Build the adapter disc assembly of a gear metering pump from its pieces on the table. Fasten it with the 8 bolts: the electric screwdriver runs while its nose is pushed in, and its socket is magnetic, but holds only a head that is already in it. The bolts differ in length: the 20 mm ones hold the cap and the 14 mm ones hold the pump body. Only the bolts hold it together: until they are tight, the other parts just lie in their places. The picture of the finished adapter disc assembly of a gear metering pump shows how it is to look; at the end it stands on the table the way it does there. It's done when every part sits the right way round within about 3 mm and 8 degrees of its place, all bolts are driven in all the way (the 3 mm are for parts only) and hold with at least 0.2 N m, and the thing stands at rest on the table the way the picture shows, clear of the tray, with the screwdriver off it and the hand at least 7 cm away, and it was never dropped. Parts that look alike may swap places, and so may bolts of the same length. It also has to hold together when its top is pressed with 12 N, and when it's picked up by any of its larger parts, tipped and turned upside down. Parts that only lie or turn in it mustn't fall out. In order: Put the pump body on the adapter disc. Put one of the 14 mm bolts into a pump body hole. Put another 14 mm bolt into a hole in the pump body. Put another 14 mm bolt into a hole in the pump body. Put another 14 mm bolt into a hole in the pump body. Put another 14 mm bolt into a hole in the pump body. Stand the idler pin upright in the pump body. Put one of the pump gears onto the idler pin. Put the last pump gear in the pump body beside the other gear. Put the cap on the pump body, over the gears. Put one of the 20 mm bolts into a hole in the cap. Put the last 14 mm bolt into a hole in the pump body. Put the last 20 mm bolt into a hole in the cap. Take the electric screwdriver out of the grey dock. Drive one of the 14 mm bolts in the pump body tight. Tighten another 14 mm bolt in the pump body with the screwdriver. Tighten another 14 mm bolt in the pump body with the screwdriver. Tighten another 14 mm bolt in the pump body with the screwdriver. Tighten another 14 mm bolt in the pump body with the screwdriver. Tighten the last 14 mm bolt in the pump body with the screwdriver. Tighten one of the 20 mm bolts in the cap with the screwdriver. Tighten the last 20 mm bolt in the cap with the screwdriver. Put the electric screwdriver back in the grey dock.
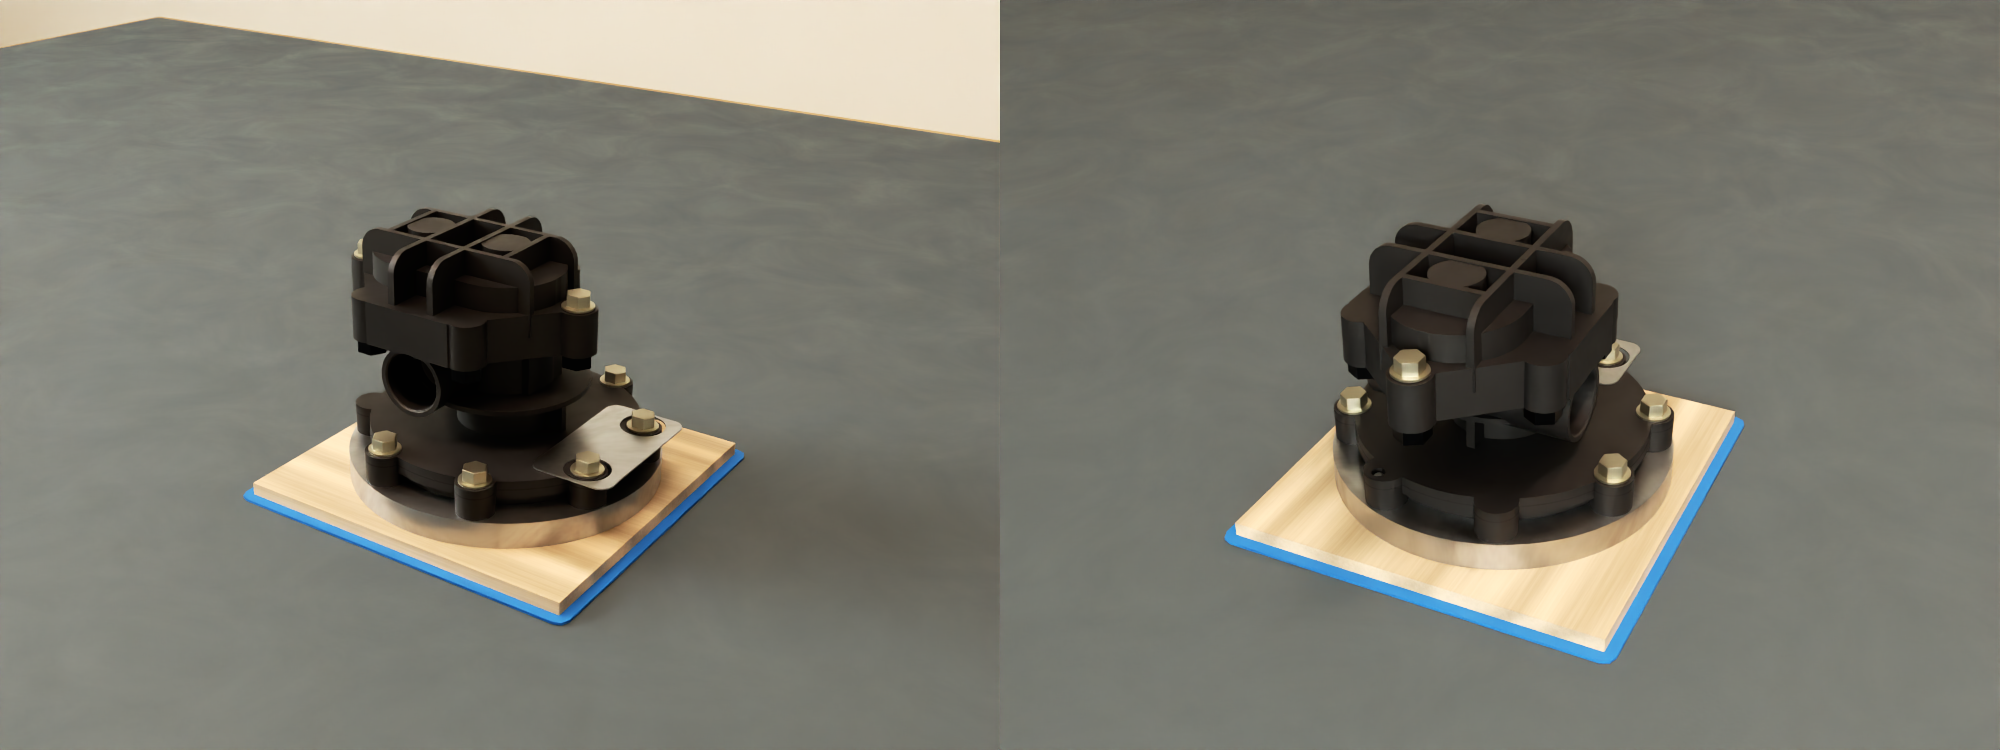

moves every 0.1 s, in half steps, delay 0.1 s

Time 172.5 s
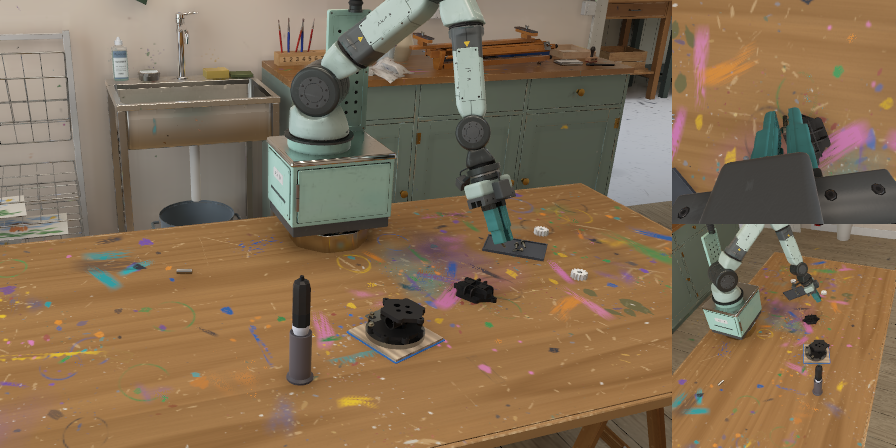C523 R586658605525590464417501445011e552532659

R427496419524542510500
R427502425524542510500
R425506429528542508500
R423508431530542506500
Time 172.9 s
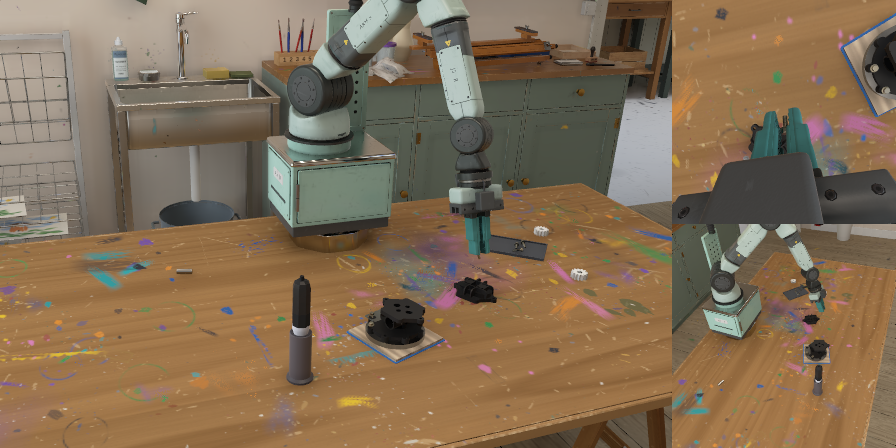C523 R568658587507597479402502478011e537532637

R421512433532542504500
R423514437534542500500e423534413
R421516439534542498500
R421520441536542496500
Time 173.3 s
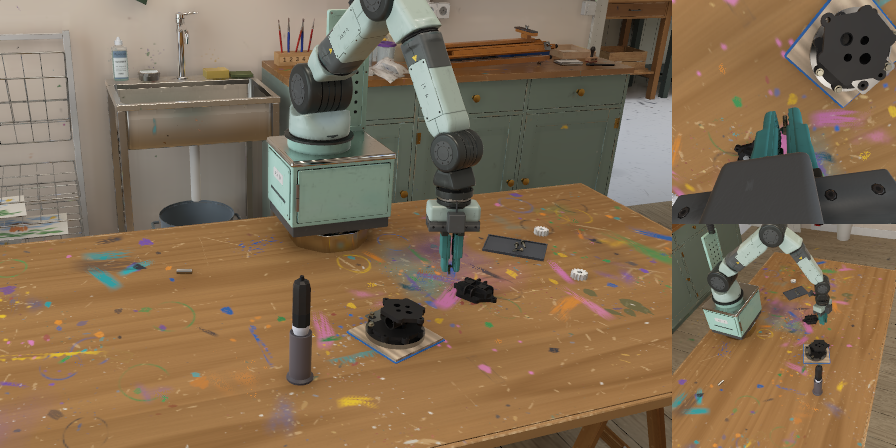C523 R551661573503600503401503510011e521539618

R425524445538542492500
R421526443538542488500
R427530447536540486500
R428536451534540484500
